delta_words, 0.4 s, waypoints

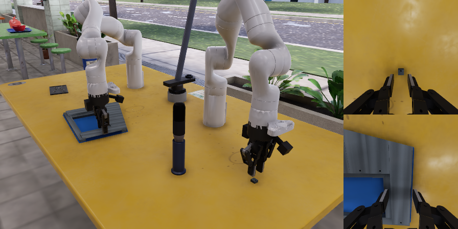R -275 497 1056, 1 100 6, 50 5 -87, 51. L 250 482 742, 0 100 0, -82 0 -58, 30. Camera 536, 0 39 92, 100 0 0

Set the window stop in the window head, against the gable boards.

R right 7 up 2 near 10 tipnear 4 L right 0
